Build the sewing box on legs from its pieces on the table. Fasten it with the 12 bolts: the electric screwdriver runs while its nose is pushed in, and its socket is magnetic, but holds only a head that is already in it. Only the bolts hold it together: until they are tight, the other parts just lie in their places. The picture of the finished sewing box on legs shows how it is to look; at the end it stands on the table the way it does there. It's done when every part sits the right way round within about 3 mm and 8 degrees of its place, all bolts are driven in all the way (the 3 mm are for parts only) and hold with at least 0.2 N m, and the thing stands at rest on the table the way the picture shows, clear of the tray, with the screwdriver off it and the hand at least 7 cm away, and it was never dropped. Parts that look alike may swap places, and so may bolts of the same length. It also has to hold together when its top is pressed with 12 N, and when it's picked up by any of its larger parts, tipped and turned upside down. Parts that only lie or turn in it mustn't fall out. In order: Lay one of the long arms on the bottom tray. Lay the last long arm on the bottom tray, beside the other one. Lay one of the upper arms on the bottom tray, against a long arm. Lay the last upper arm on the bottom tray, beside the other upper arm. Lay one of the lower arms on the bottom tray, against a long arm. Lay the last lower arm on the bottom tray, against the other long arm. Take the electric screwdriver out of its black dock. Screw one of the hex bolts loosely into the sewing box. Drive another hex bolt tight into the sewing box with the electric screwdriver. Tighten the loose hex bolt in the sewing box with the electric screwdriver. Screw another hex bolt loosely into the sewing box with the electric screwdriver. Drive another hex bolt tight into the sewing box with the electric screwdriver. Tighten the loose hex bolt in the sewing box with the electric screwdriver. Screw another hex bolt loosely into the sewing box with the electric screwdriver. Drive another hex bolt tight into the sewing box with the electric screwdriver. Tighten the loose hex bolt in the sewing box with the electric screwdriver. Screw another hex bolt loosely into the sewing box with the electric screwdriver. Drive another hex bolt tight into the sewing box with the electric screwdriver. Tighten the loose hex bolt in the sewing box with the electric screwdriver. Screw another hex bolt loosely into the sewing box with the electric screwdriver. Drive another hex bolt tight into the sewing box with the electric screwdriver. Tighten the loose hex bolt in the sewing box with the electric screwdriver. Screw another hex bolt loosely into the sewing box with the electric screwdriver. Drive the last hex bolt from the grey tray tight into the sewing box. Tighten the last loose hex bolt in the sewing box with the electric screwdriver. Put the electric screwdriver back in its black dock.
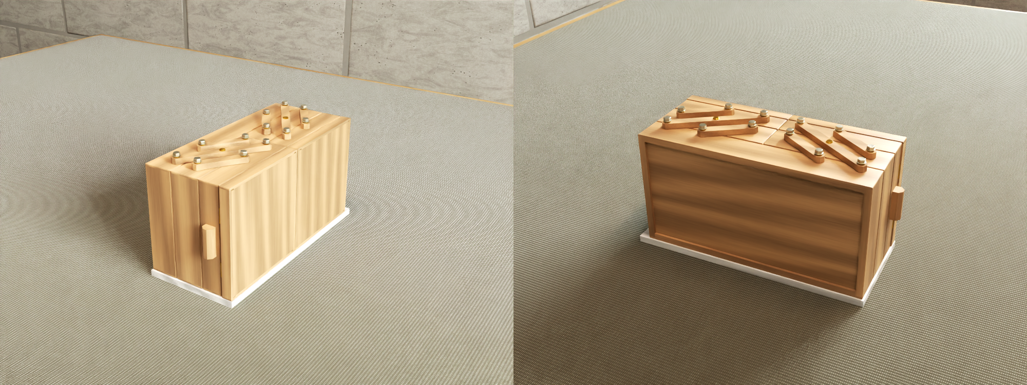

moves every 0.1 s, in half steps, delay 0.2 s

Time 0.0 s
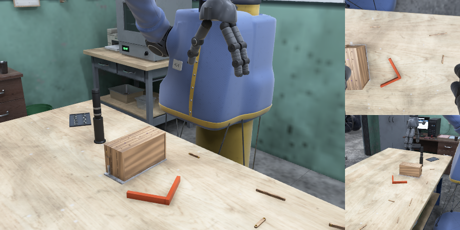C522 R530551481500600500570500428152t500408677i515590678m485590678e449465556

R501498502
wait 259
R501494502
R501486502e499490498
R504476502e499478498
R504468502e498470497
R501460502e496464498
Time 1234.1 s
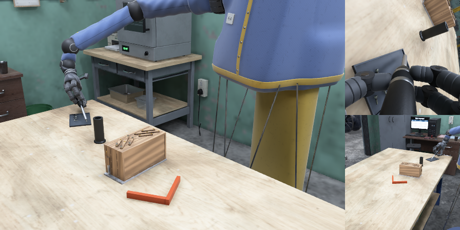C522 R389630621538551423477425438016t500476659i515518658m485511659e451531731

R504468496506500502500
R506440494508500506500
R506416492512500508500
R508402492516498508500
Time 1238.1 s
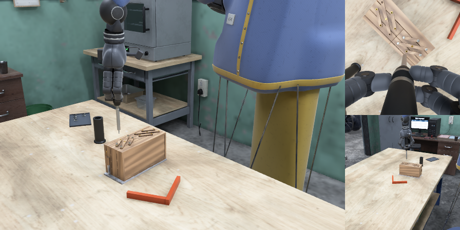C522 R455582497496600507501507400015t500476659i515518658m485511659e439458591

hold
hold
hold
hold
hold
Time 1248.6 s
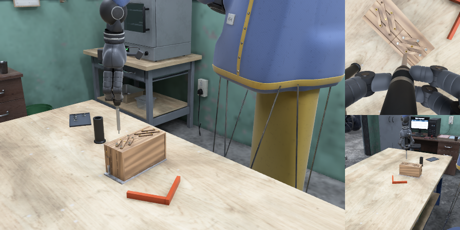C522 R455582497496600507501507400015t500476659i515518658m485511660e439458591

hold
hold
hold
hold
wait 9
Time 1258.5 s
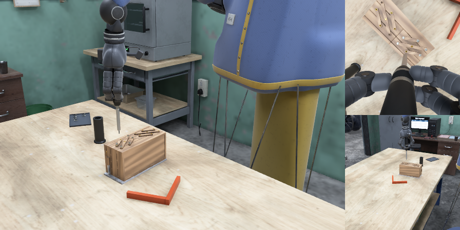C522 R455582497496600507501507400015t500476659i515518658m485511660e439458591

hold
hold
hold
hold
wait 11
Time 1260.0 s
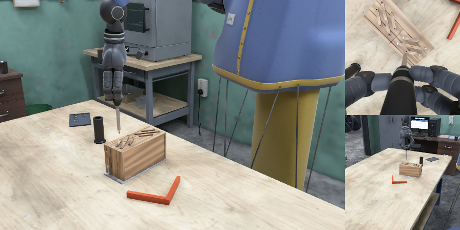C522 R455582497496600507501507400015t500476659i515518658m485511660e439458591

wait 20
R504500498
R506506498e500506492
R508512498
R508516496
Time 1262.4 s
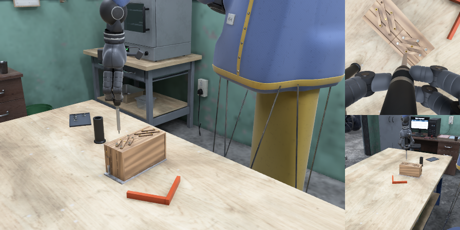C522 R455583497496600507501507400015t500476659i515518658m485511660e439458590

R506514498
R504504498
hold
hold
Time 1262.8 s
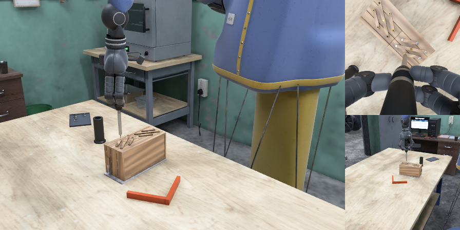C522 R456587496496600507501507400015t500476659i515518658m485511660e439460589

hold
hold
hold
hold
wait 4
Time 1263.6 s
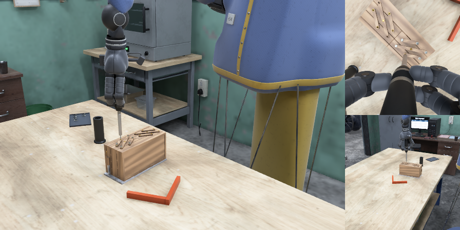C522 R456587496496600507501507400015t500476659i515518658m485511660e439460589

hold
hold
hold
hold
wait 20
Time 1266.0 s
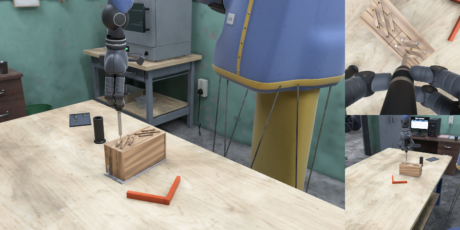C522 R456587496496600507501507400015t500476659i515518658m485511660e439460589

hold
hold
hold
hold
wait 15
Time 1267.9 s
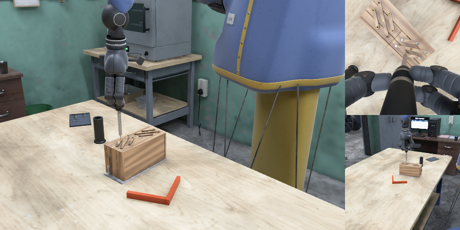C522 R456587496496600507501507400015t500476659i515518658m485511660e439460589

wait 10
R502498500
R502500500
R502504500
R504504500
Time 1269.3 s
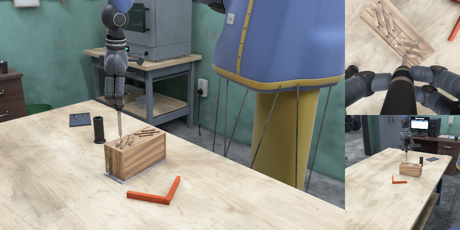C522 R456587496496600507501507400015t500476659i515518658m485511660e439460589

hold
hold
hold
hold
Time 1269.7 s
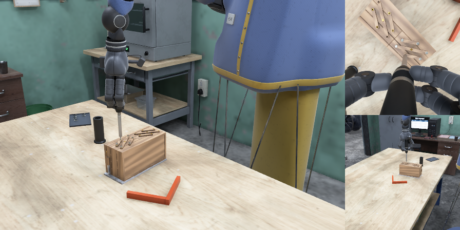C522 R456588497496600507501507400015t500476659i515518658m485511660e439461589

hold
hold
hold
hold
hold
Ri500485492
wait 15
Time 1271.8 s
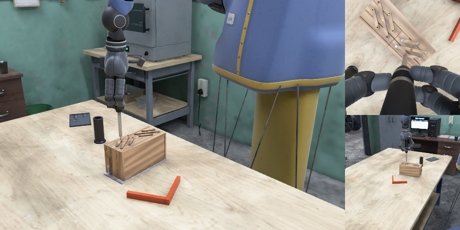C522 R456588497496600507501507400015t500476659i515518658m485511660e439461589

hold
hold
hold
hold
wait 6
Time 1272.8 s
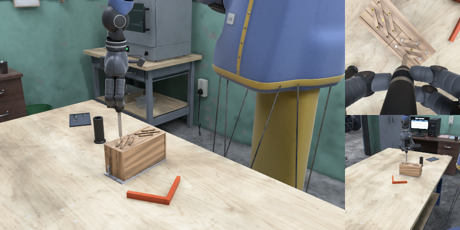C522 R456588497496600507501507400015t500476659i515518658m485511660e439461589

hold
hold
hold
hold
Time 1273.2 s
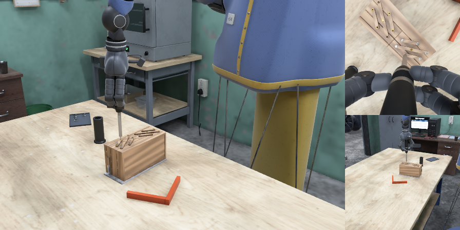C522 R456588497496600507501507400015t500476659i515518658m485511660e439461589

hold
hold
hold
hold
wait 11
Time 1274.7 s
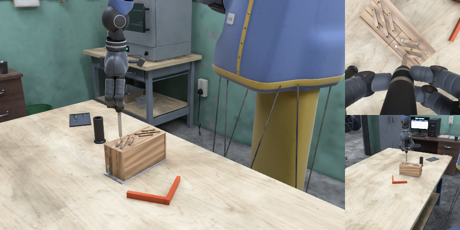C522 R456588497496600507501507400015t500476659i515518658m485511660e439461589

hold
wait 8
R502498498
R500500498
R500504498
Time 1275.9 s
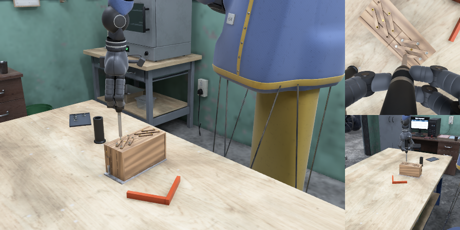C522 R456588497496600507501507400015t500476659i515518658m485511660e439461589

R502504500
R504502500
hold
hold
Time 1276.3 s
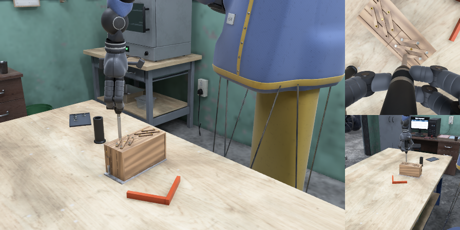C522 R456589496496600507501507400015t500476659i515518658m485511659e438462589

hold
hold
hold
hold
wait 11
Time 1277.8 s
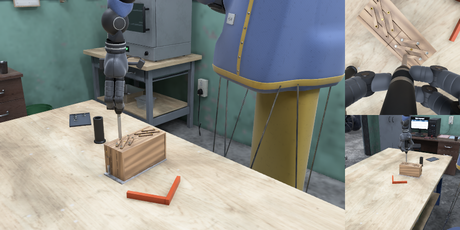C522 R456589496496600507501507400015t500476659i515518658m485511659e438462589

hold
hold
hold
hold
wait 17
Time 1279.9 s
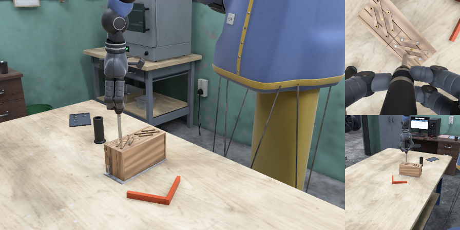C522 R456589496496600507501507400015t500476659i515518658m485511659e438462589

hold
hold
hold
hold
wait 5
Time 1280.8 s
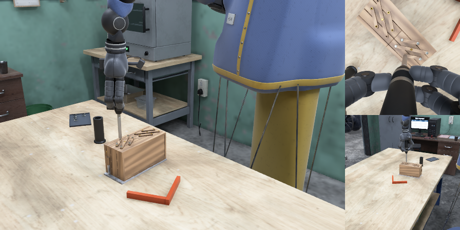C522 R456589496496600507501507400015t500476659i515518658m485511659e438462589

hold
hold
Rm500496498
hold
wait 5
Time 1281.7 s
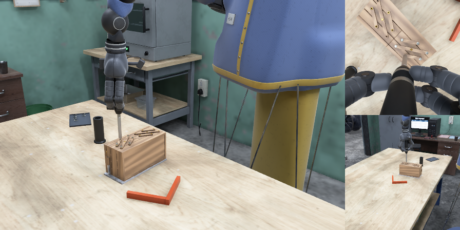C522 R456589496496600507501507400015t500476659i515518658m485511659e438462589

R504500500
hold
R502502498
R502506498
hold
R504504500
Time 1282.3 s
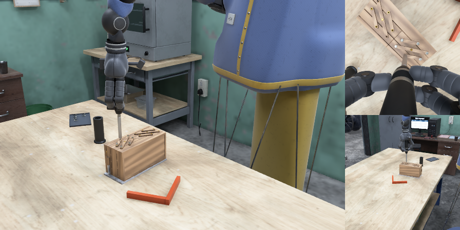C522 R456590496496600507501507400015t500476659i515518658m485511659e438462589

R504504500t500512495
hold
hold
R502504500
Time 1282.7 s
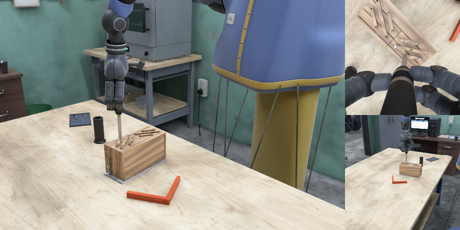C522 R456590496496600507501507400015t500476659i515518658m485511659e438463589

hold
R502504498
hold
hold
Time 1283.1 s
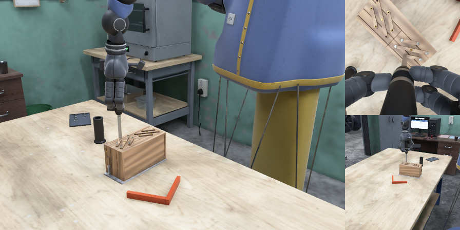C522 R456590496496600507501507400015t500476659i515518658m485511659e438463589

hold
R504504500
hold
R502504500
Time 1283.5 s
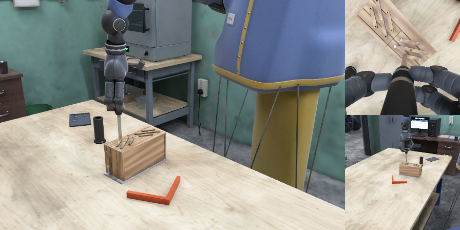C522 R456590496496600507501507400015t500476659i515518658m485511659e438463588

R502504500
hold
R504504500
hold
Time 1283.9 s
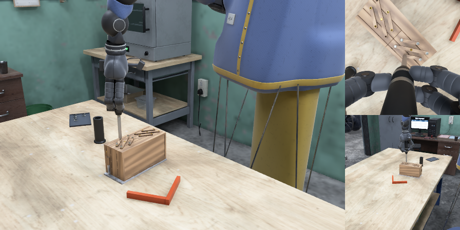C522 R456590496496600507501507400015t500476659i515518658m485511659e438463589

hold
R502504500
hold
hold
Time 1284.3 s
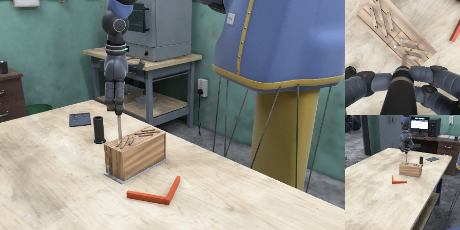C522 R456591496496600507501507400015t500476659i515518658m485511659e438463589

hold
R504504500
R504506498e502502494
hold
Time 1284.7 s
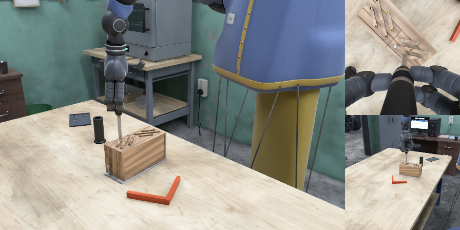C522 R456591496496600507501507400015t500476659i515518658m485511659e438463589

R502504500
hold
hold
hold
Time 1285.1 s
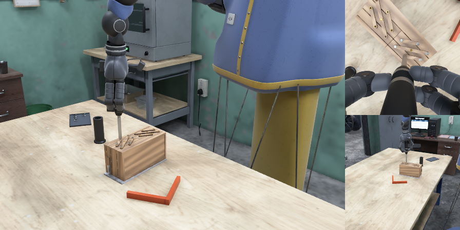C522 R456591496496600507501507400015t500476659i515518658m485511659e438463588

hold
R504506498
hold
hold
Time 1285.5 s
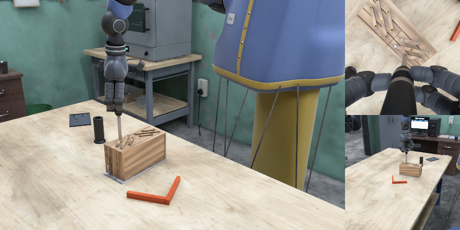C522 R456591496496600507501507400015t500476659i515518658m485511659e438463588

hold
hold
hold
hold
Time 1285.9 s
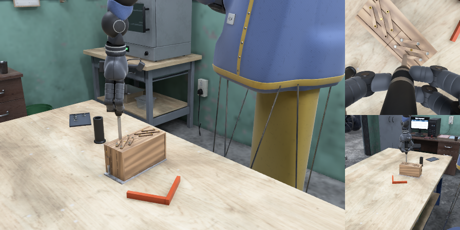C522 R456591496496600507501507400015t500476659i515518658m485511659e438463588

hold
R504506498
hold
hold
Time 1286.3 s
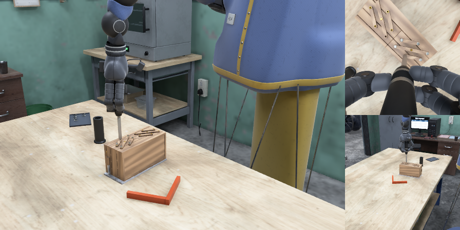C522 R456591496496600507501507400015t500476659i515518658m485511659e438463588

hold
hold
hold
R504506500
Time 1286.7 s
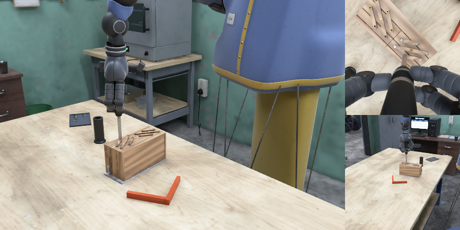C522 R456591496496600507501507400015t500476658i515518658m485511659e438463588

hold
hold
hold
hold
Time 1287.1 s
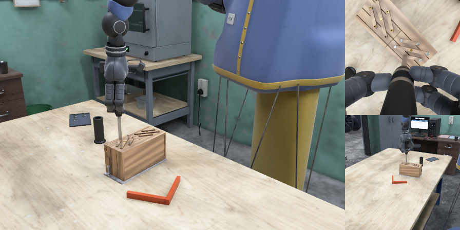C522 R456592496496600507501507400015t500476659i515518658m485511659e438463588

hold
Ri500486493
hold
hold
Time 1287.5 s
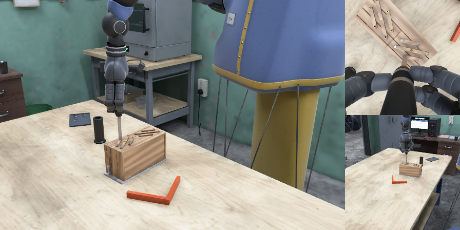C522 R456592496496600507502507400015t500476658i515518658m485511659e438463588

hold
hold
hold
hold
